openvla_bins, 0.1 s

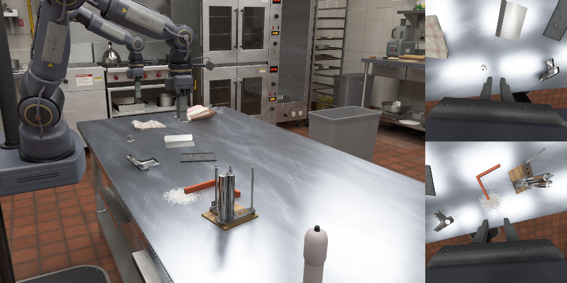R -92 -78 1109, 0 96 29, 28 28 -92, 34. L -340 -213 1701, 1 97 23, 30 22 -93, 17. Base. Camera 529, 0 -96 -30

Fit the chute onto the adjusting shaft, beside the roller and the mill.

128 128 128 128 128 128 79 140 139 135 123 130 127 39 128 128 128
